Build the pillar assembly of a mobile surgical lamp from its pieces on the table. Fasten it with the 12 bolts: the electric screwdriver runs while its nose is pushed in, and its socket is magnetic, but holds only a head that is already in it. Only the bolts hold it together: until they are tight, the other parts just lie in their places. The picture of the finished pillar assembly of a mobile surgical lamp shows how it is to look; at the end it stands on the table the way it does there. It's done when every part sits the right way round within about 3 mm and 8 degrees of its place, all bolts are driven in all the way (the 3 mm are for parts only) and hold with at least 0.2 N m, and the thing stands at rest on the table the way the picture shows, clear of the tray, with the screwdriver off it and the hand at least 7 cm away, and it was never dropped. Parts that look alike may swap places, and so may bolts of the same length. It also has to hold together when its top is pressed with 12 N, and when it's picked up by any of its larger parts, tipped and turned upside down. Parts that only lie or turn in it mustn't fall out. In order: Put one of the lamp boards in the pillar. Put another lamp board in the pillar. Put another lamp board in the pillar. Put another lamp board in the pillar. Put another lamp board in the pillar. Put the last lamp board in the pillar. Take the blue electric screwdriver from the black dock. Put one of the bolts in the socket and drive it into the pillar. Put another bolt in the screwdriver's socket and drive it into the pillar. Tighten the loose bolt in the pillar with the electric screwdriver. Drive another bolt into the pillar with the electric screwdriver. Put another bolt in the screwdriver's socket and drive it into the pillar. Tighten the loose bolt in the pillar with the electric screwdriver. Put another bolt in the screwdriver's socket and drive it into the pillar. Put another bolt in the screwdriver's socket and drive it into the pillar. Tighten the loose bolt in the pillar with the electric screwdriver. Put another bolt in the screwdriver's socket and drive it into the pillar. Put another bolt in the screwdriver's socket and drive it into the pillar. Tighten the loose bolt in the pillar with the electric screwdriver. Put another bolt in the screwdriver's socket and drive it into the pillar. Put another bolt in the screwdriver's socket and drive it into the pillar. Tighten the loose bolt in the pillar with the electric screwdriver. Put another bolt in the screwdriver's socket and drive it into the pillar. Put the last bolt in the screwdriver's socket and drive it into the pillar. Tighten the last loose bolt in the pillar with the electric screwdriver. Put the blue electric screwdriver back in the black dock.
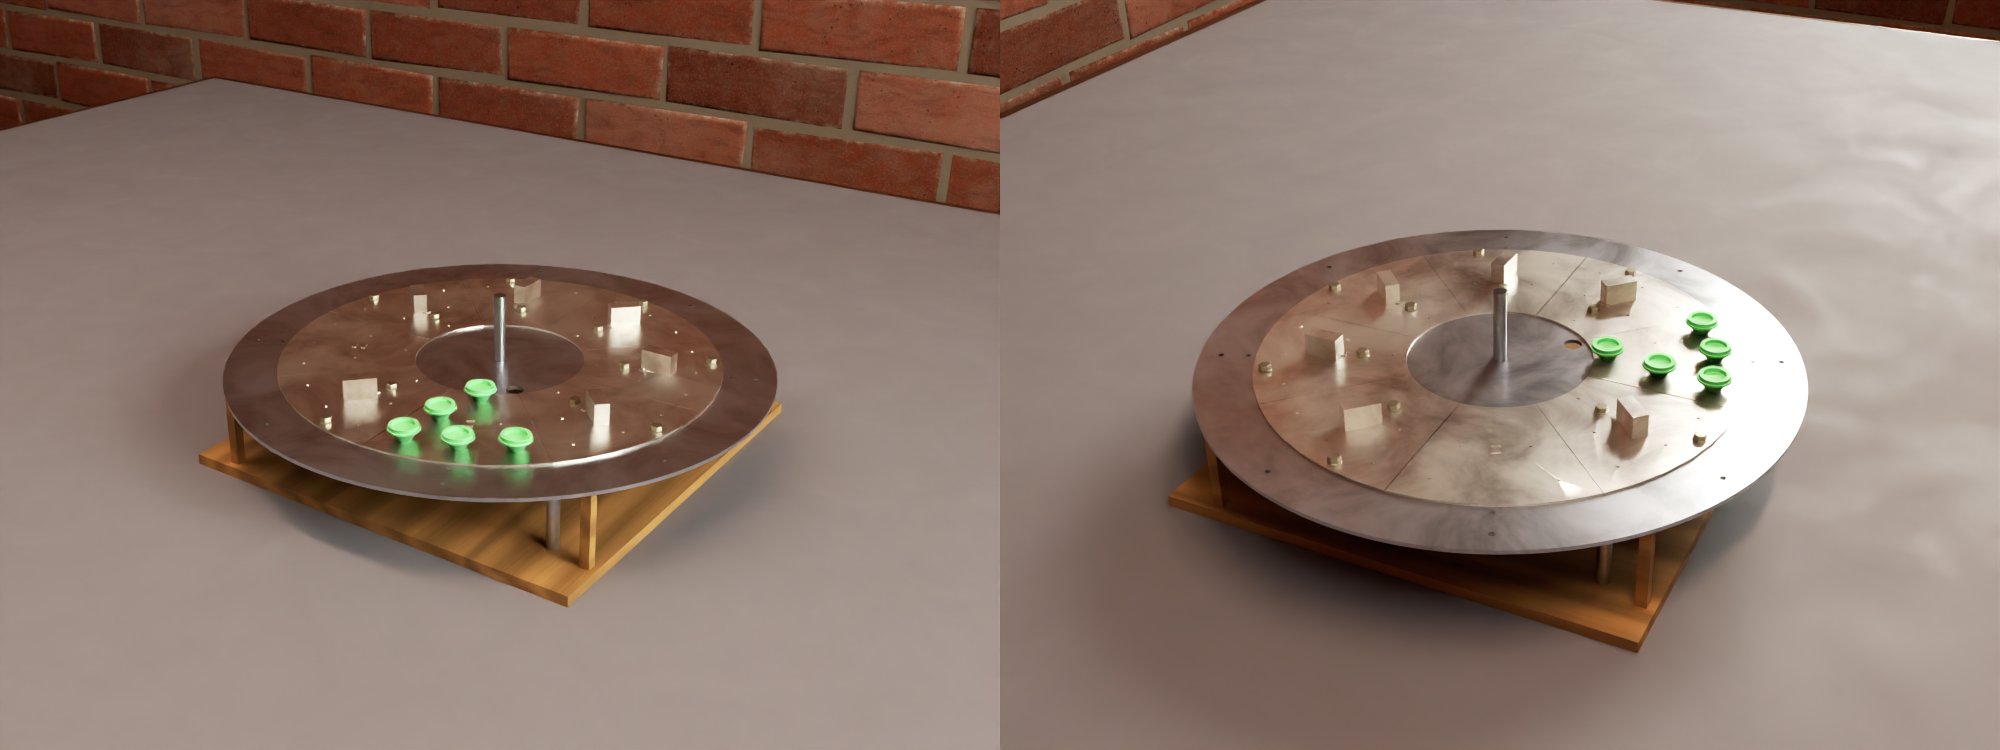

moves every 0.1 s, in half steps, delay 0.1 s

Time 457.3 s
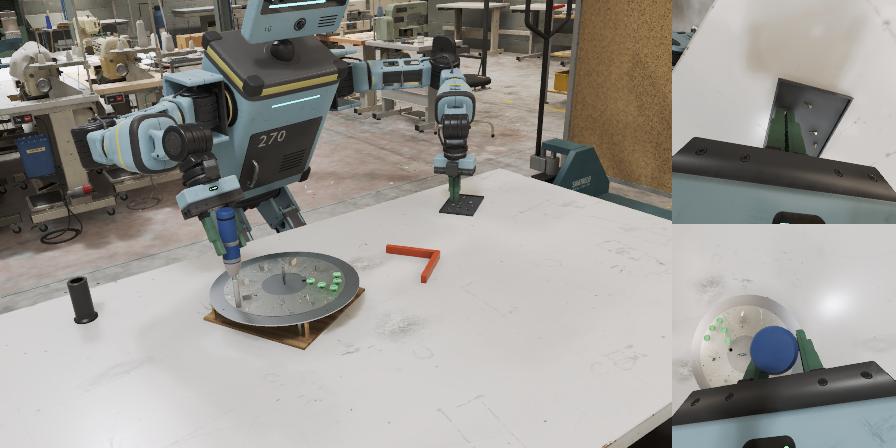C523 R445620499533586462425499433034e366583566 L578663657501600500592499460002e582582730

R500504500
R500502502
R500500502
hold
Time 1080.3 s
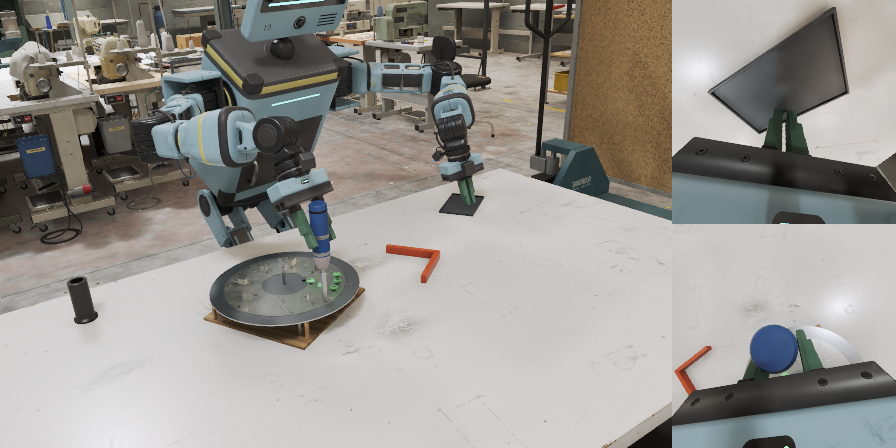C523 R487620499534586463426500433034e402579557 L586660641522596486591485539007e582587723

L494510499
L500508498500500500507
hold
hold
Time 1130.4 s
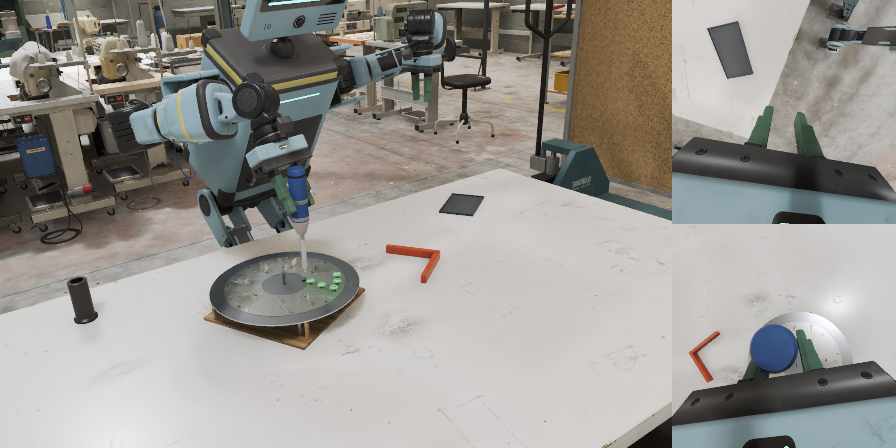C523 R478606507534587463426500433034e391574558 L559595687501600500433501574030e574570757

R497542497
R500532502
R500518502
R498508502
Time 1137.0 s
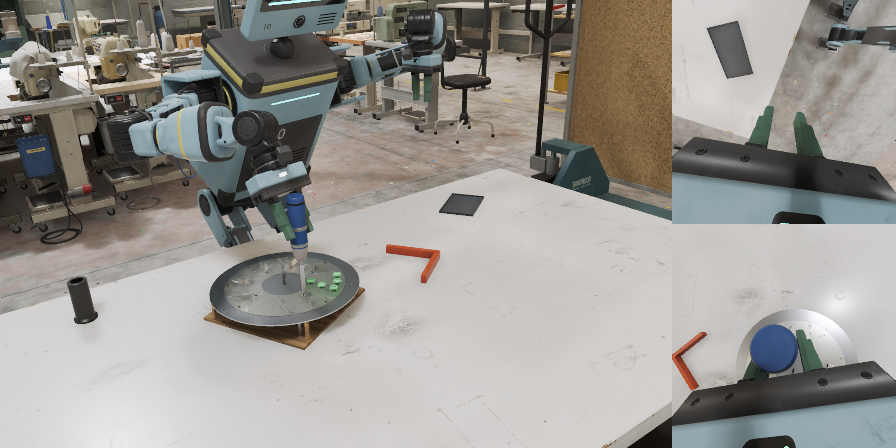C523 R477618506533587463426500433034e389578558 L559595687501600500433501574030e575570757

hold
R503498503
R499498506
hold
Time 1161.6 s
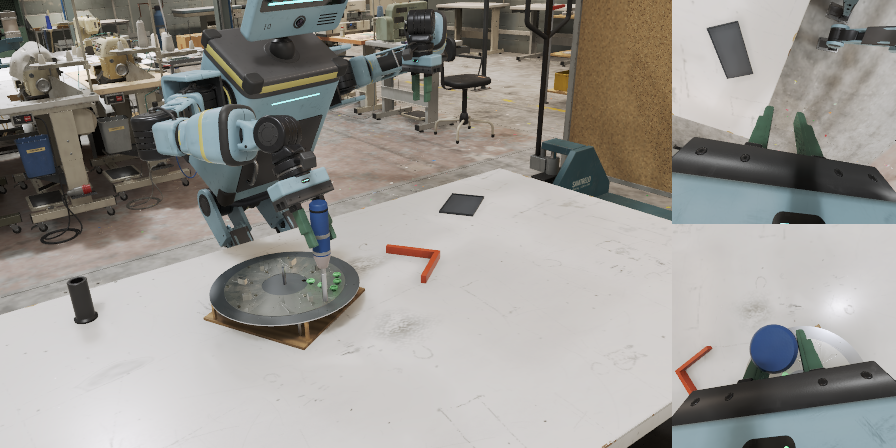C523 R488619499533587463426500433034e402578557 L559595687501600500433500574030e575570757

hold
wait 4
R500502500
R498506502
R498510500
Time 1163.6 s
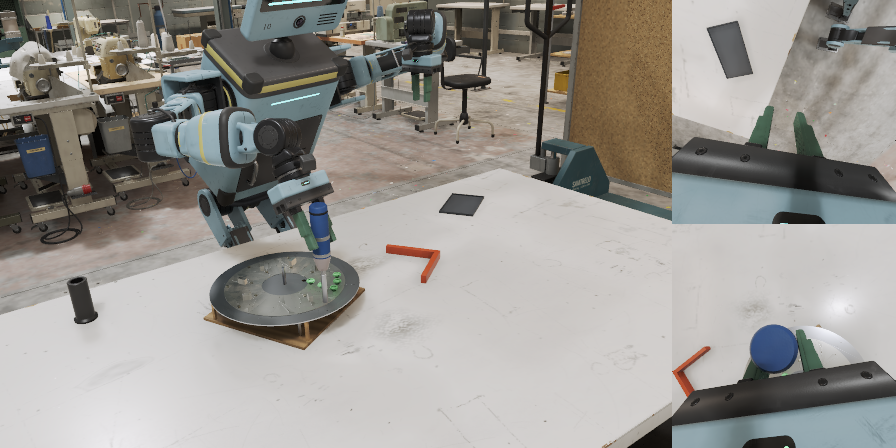C523 R488620499534586462426500433034e401578557 L559595687501600500433501574030e575570757

R500512498
hold
hold
R500508500
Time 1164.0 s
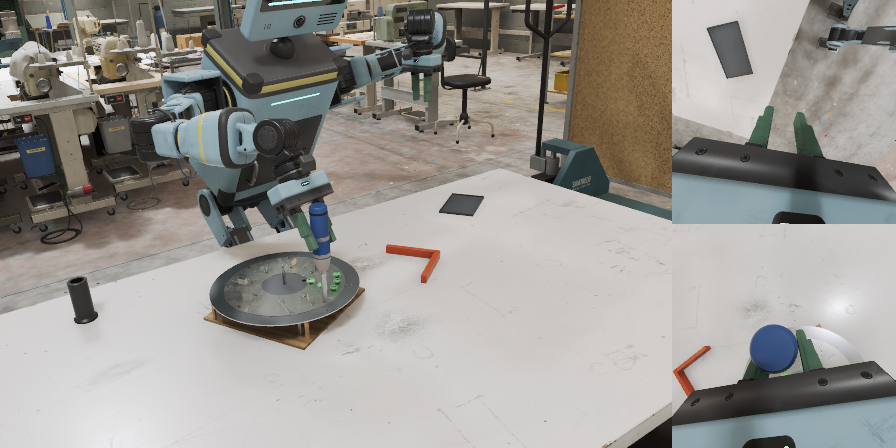C523 R487620499534586463426500433034e401579557 L559595687501600500433501574030e575570757

R500506500
R500504500
R500502500
R500502500
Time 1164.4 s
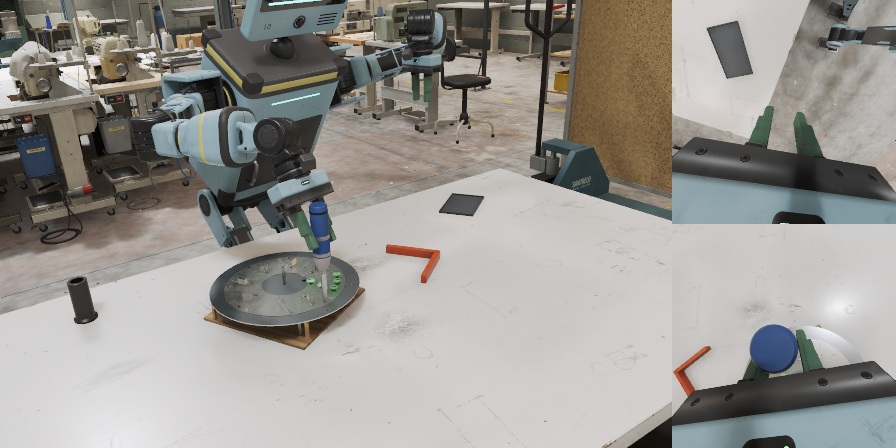C523 R488620499534586462426500433034e401578557 L559595687501600500433501574030e575570757

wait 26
R500502500
hold
R500500500
R500498500
R500496498
hold
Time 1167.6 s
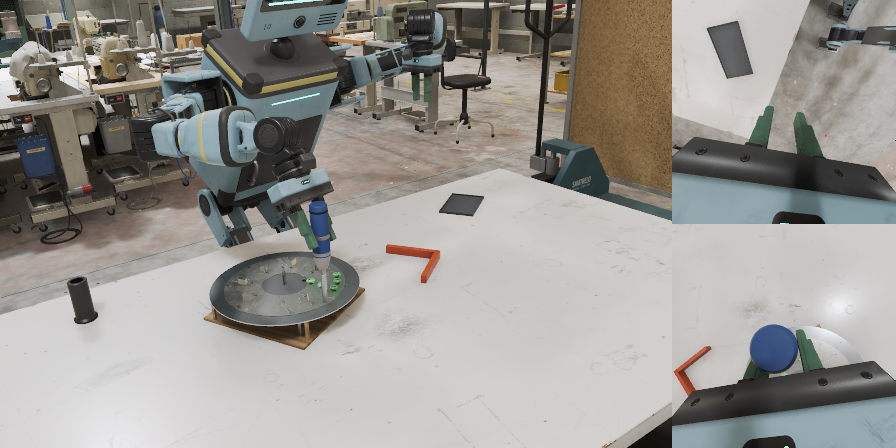C523 R488620499534586463426500433034e402578557 L559595687501600500433500574030e575570757

R500494500
R500494502
hold
R498492500
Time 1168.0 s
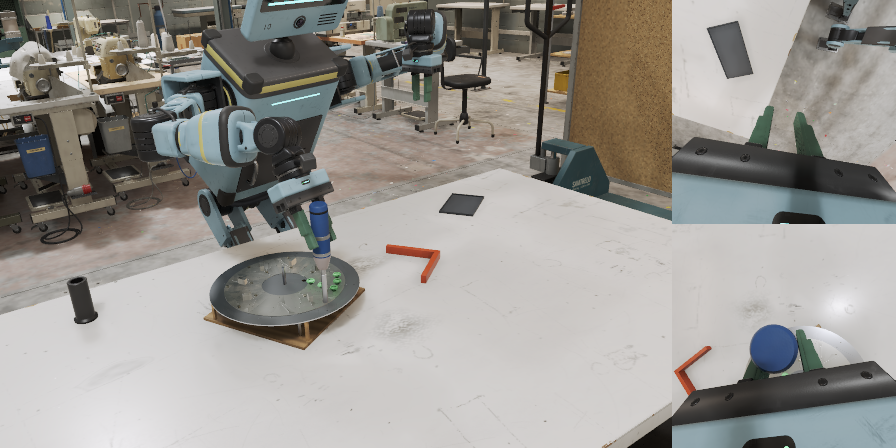C523 R488620499533587463426500433034e402578557 L559595687501600500433500574030e575570757

hold
hold
R500496500
hold
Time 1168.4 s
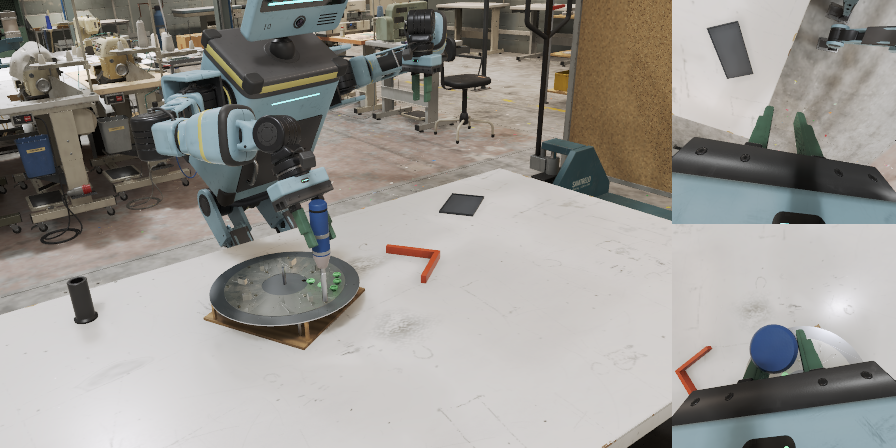C523 R487619499534587463426500433034e402578557 L559595687501600500433501574030e575570757

hold
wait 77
R500494502
R500484502
R500466502
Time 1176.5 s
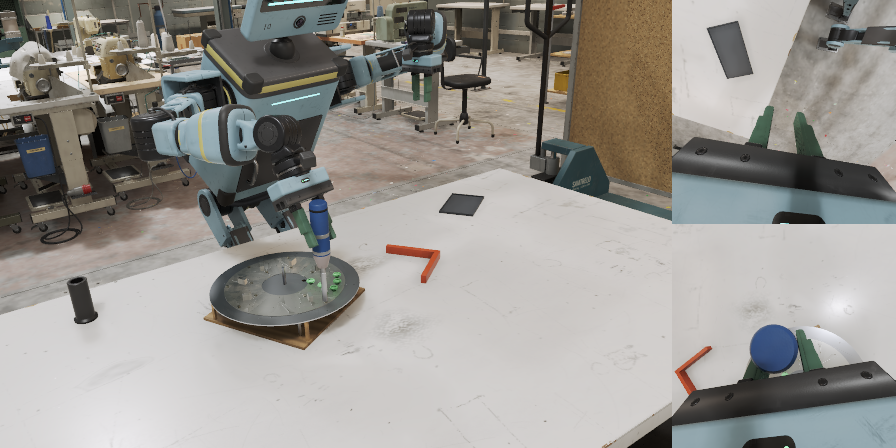C523 R488619499533587463426500433034e402578557 L559595687501600500433500574030e575570757

R500442500
R492428502500502500500
R476422503502506500500
R452432506502512502500
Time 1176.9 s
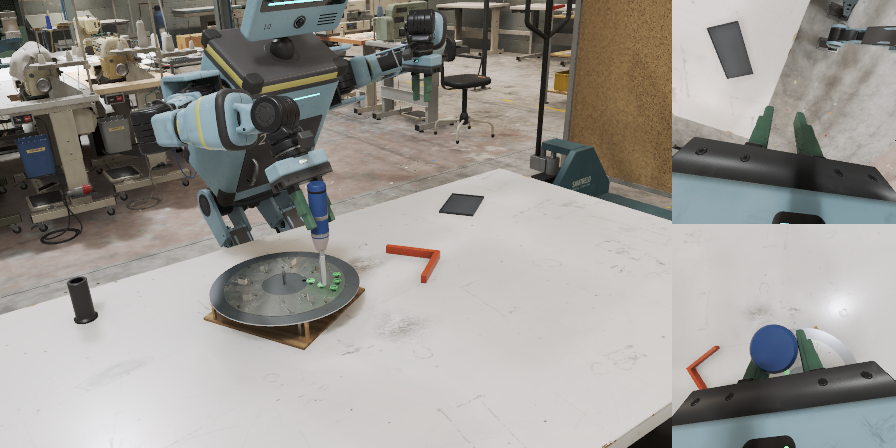C523 R487608499533587463425500434034e402574557 L559595687501600500433500574030e575570757

R423460511504520501500
R403488513505526503500
R391498516505528503500
R389500518505528503500
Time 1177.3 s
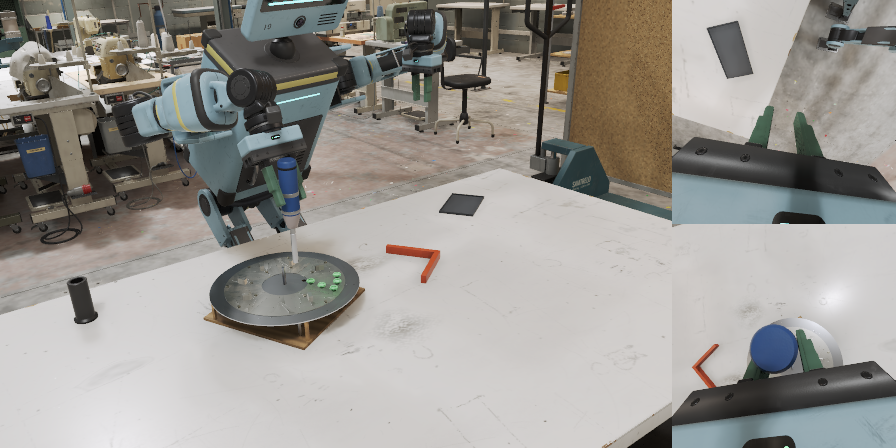C523 R472599501527588461417501445034e392570558 L559596687501600500433500574030e575570757

R392502520505530503500
R393502517504530501500
R392500513504530501500
R392500511502530502500
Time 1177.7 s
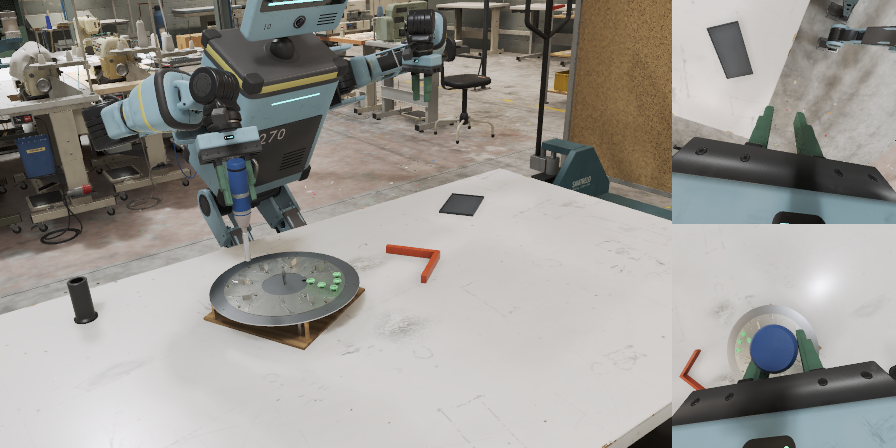C523 R448599505517589459407501464034e374573563 L559595687501600500433500574030e575570757

R392500513502530502500
R393500515500530502500
R393500517500528502500
R395500517500528502500
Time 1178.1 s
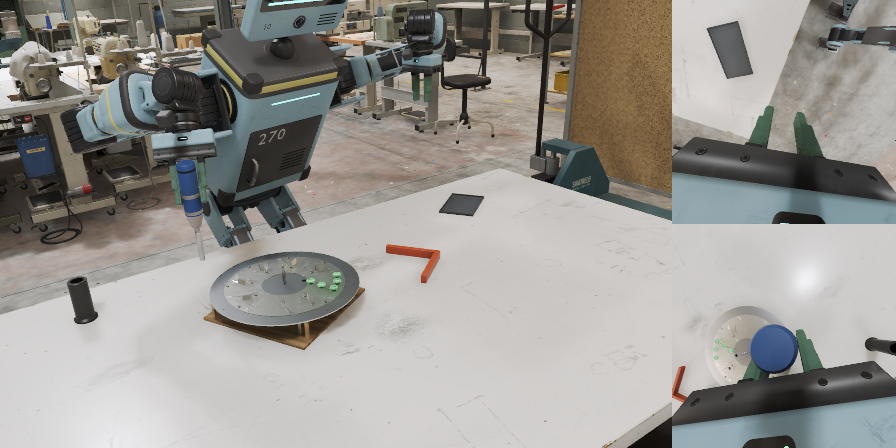C523 R425599508507590457401501486034e360575570 L559595687501600500433500574030e575570757

R397498514498530502500
R397498514498530502500
R395498517498530502500
R395496517496530501500e457522544
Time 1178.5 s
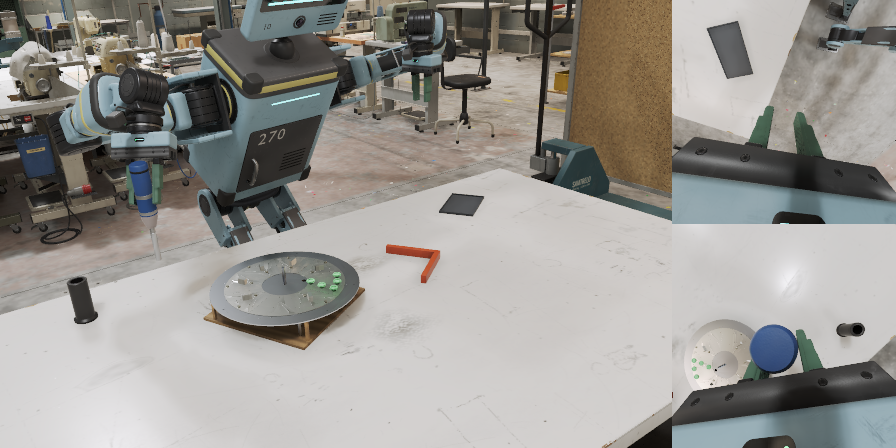C523 R402599511496590456400499508034e348578579 L559595687501600500433500574030e575570757

R395498515496528501500
R395498515496528501500
R395496517494528501500e465518547
R403498517494526501500 Le499494504
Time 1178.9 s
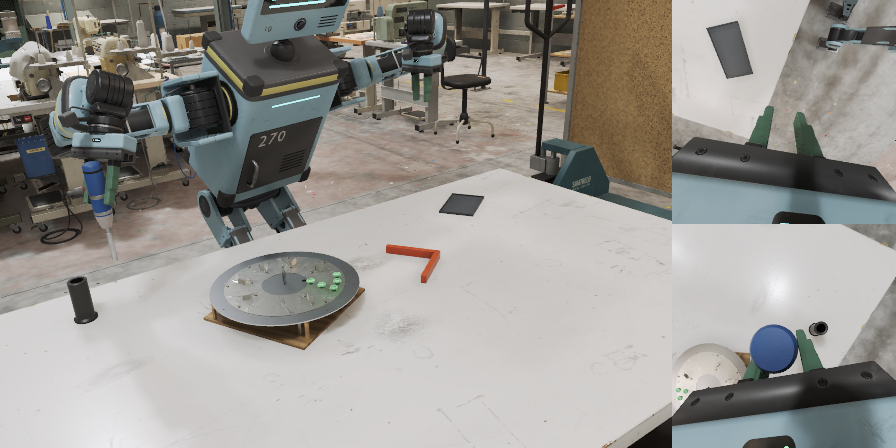C523 R379599514486589456404500530034e338582590 L559595687501600500433501574030e575571757

R417500514496522501500e477518536
R441508509496516501500 Le499494504
R466522505498510502500e490518519
R486522503 Le499492504
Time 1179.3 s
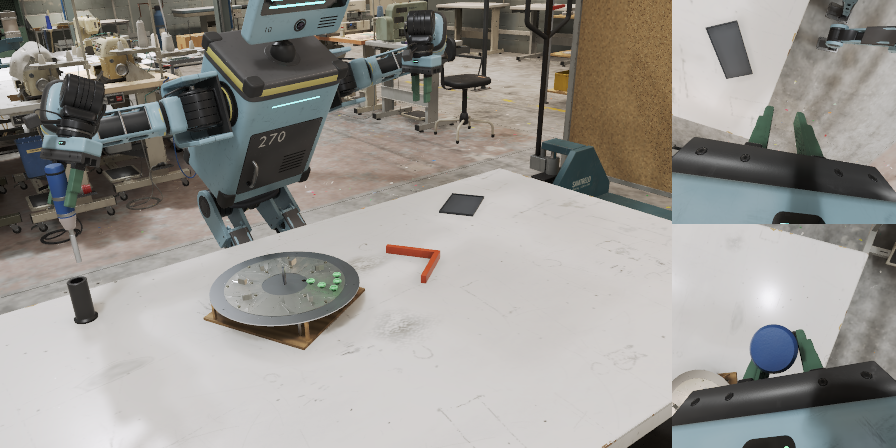C523 R361600517478587456411500545034e332585599 L559596687500600500433500574030e575571757

R495524503500502500500e497514507
R498510500 Le499494504
R500508500e500510500
Le498494502
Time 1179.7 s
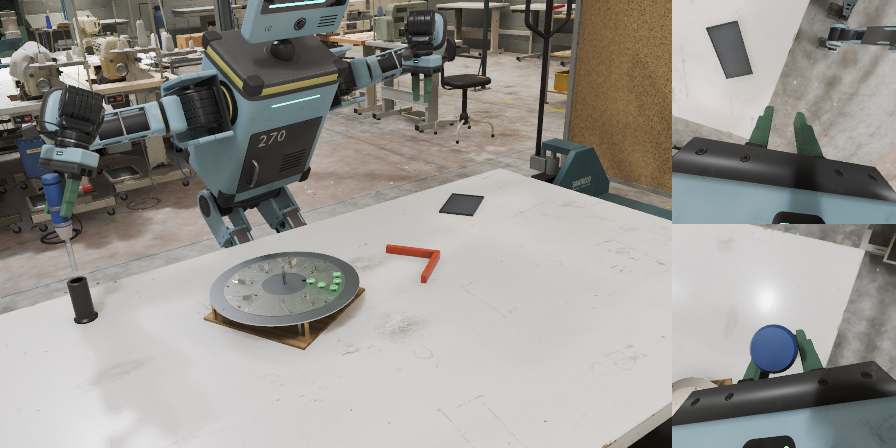C523 R358605518477587456412500547034e331587601 L559596687500600500433500574030e575570757

Re502506498
hold
hold
hold
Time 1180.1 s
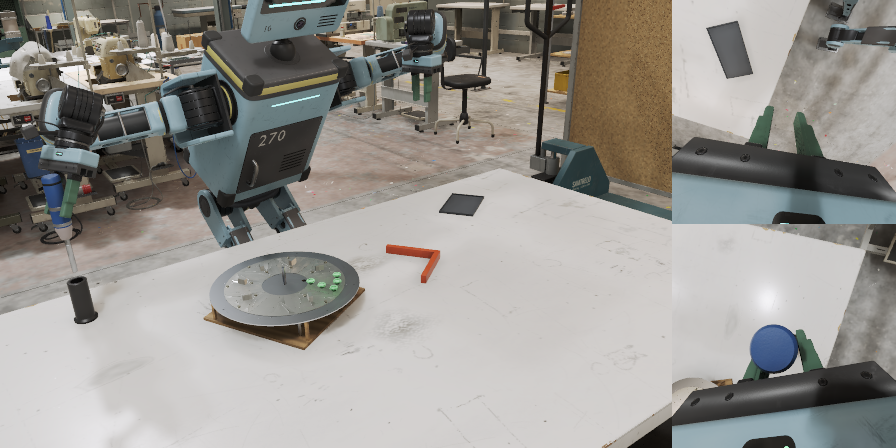C523 R358605518477587456412500547034e331588601 L559596687501600500433500574030e575570757

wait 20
R500500502
R500508500
R500518500
R500532500
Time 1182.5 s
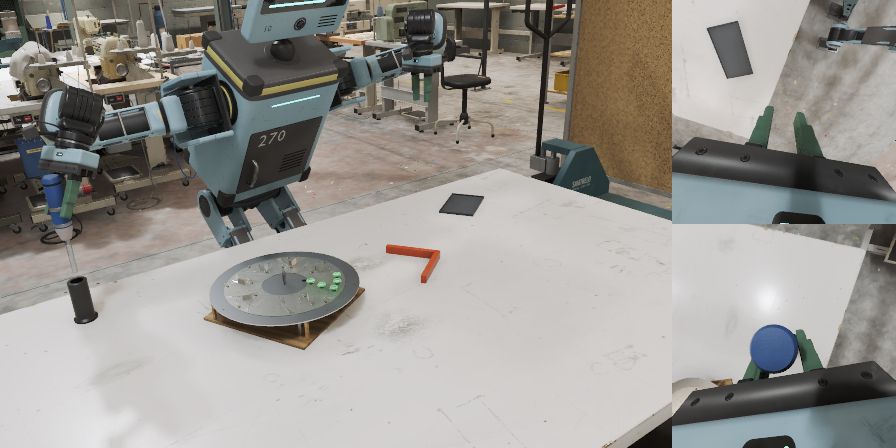C523 R359606517477587456412501547034e331587601 L559595687501600500433501574030e575570757

R500542502
R500552502
R500554502e494508511
R500552500 Le498496502
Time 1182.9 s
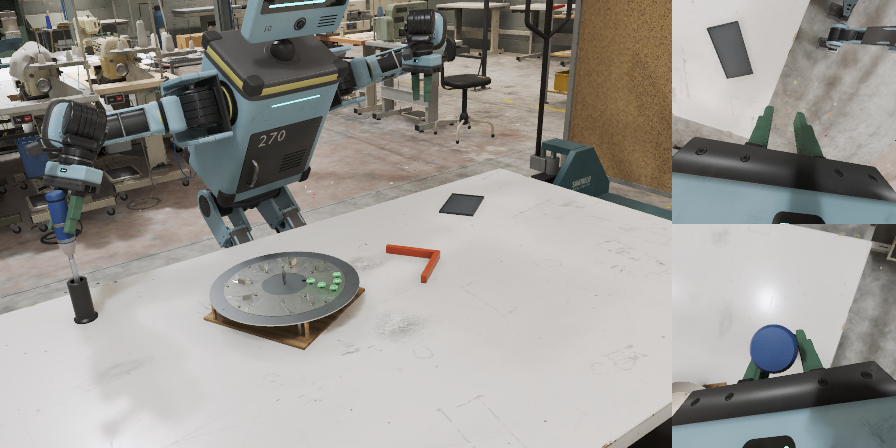C523 R359615517477587456412500547034e330588604 L559595687501600500433501574030e575570757

R500544502e497508507
R500530502 Le499494504
R500522502e500508502
R502514500
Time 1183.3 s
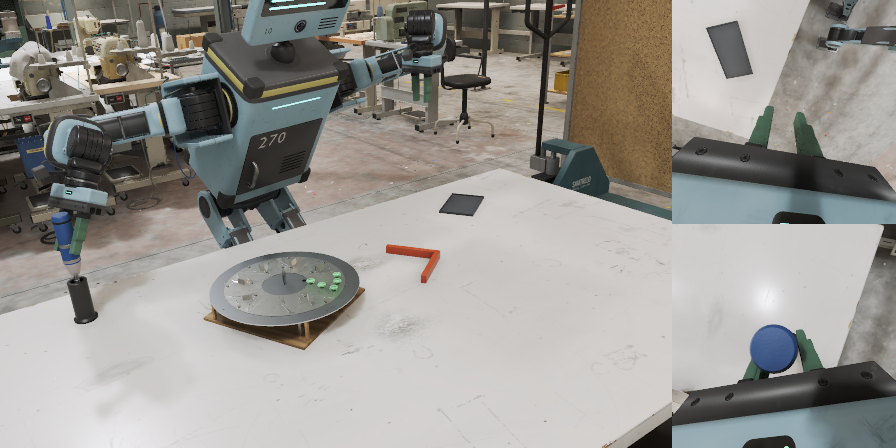C523 R358626518477587456412500547034e329588606 L559596687501600500433500574030e575571757

R500516500
R500512500
R500512502
R500510502
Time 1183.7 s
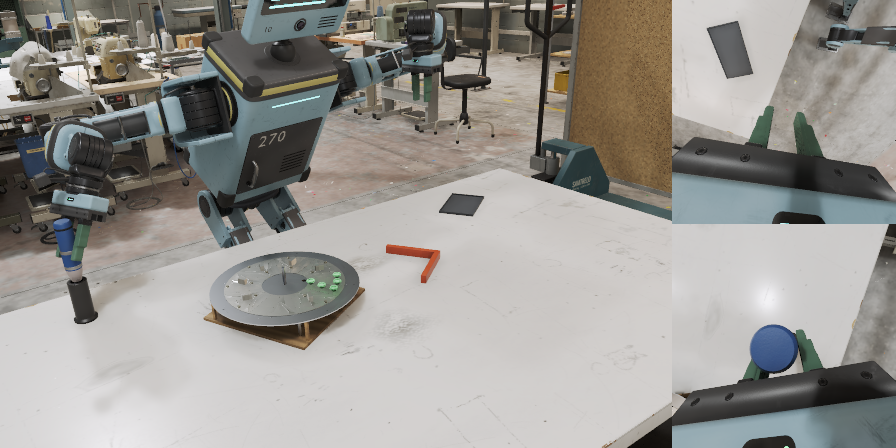C523 R359629517477587456412501547034e329589606 L559595687501600500433500574030e575570757

R502508500
hold
hold
hold
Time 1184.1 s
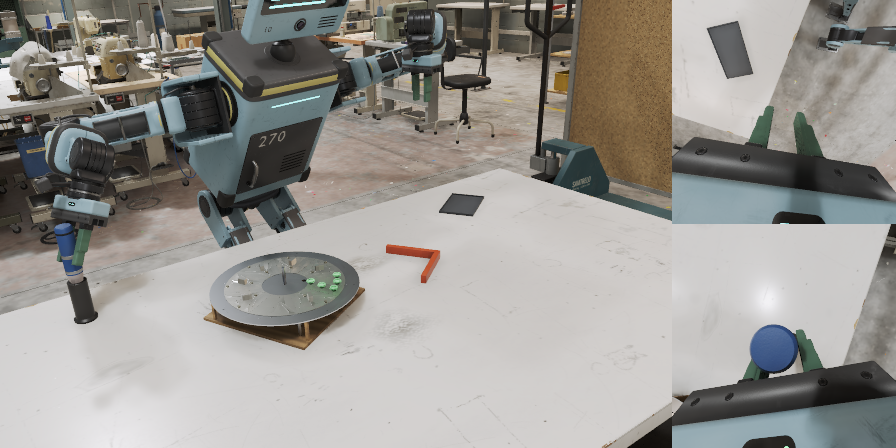C523 R359631517477586455412501547034e329589606 L559595687501600500433501574030e575570757

hold
hold
hold
hold
hold
hold
hold
hold
hold
hold
hold
hold
hold
R500500502
hold
hold
R500500502
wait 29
R500502500502500500526
hold
hold
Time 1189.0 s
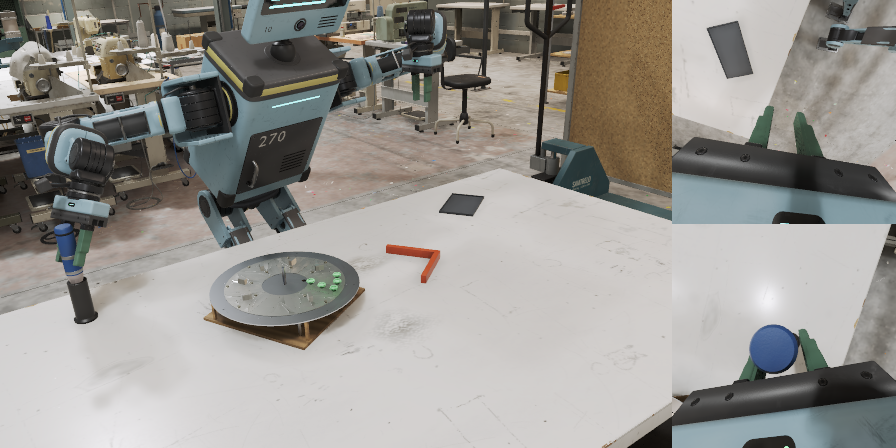C523 R358631517477587456412501547048e329589606 L559595687501600500433501574030e575570757

hold
R500498500500500500504
R500492502
R501482504500500500509
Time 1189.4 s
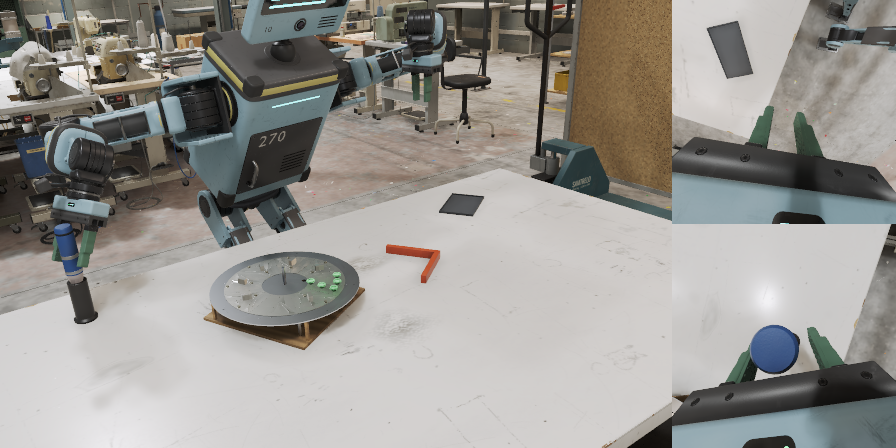C523 R358631517477587456412500547064e329589606 L559595687501600500433501574030e575570757

R503466505
R504454507500500500503
R506444511e501502496
R507438515
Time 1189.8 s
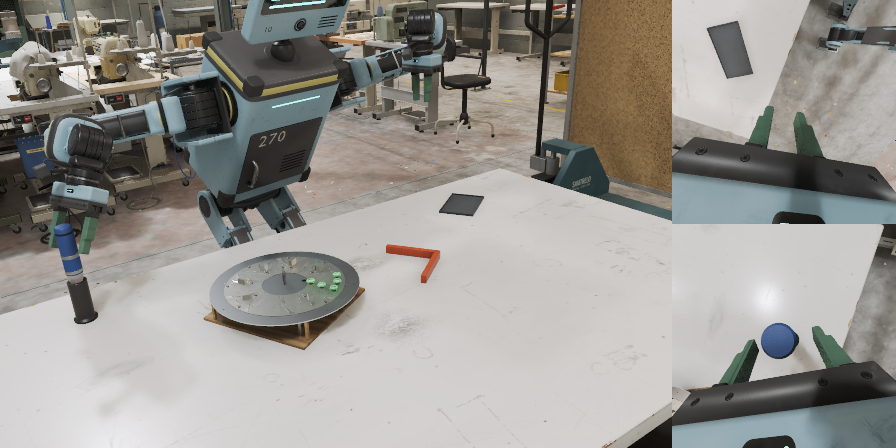C523 R359623519477587456412500547076e329588606 L559595687501600500433501574030e575570757

R510428518
R511426520
R510434518e507498484
R507442515
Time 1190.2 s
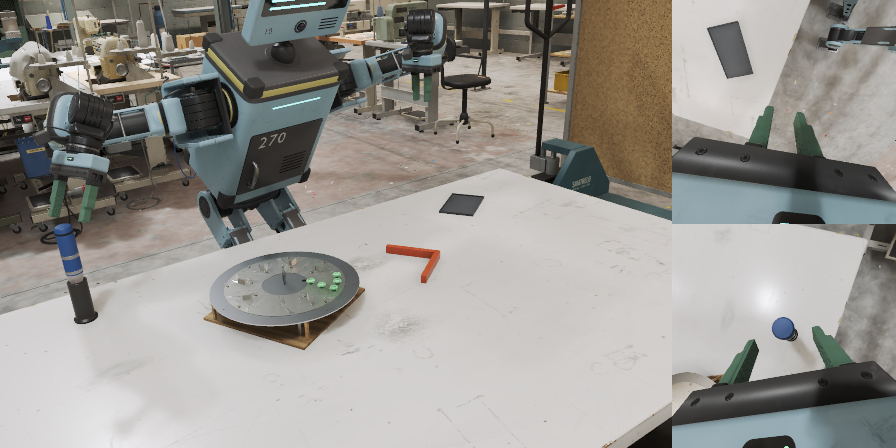C523 R361608523477587456412501547076e330588605 L559595687501600500433501574030e575571756

R506452511
R504464509e501482496
R502478508
R503488505
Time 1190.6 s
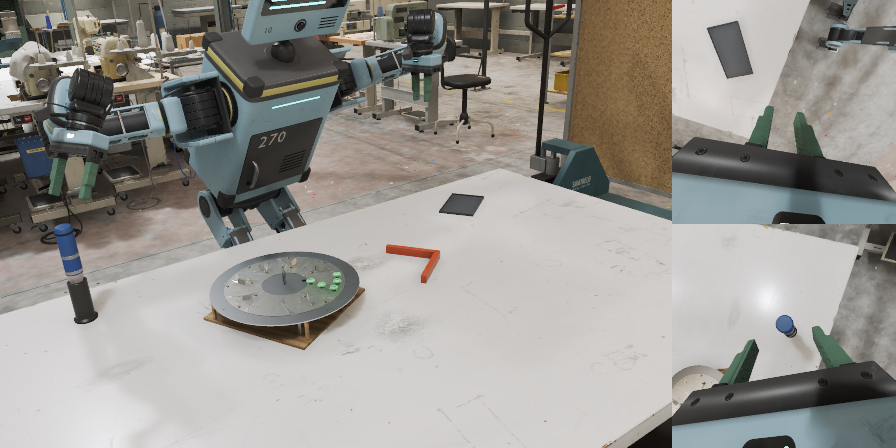C523 R363598525477587456412501547076e331586602 L559595687501600500433501574030e575571756

R500496502500500502500
hold
R500500500
hold
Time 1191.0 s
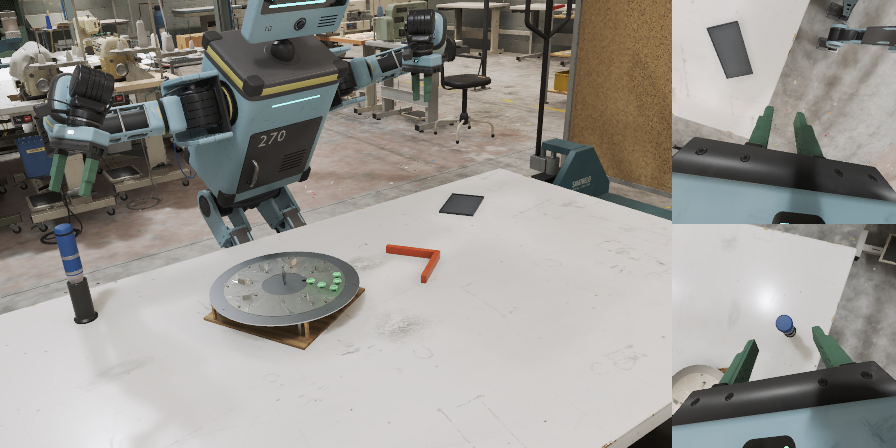C523 R363597526476587456412500547076e331585602 L559596687501600500433500574030e575570757

hold
hold
hold
hold
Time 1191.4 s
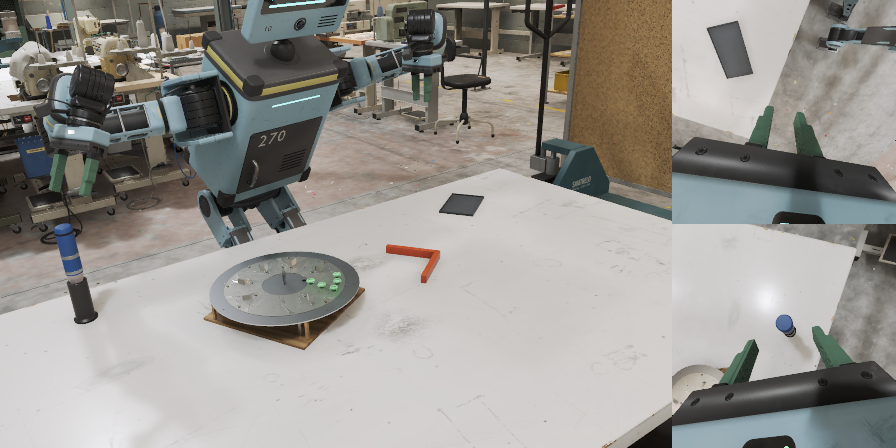C523 R363597526476587456412500547076e331585602 L559595687501600500433501574030e575570757

hold
hold
hold
hold
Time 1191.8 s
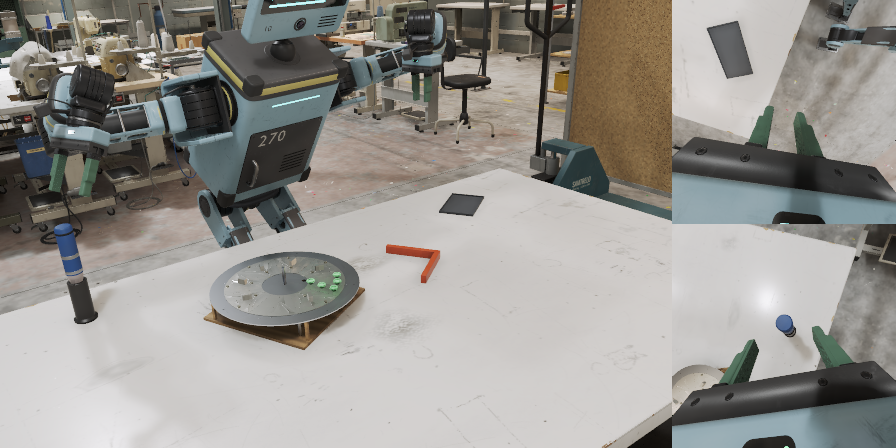C523 R363597526476587456412500547076e331585602 L559595687501600500433501574030e575570757

done
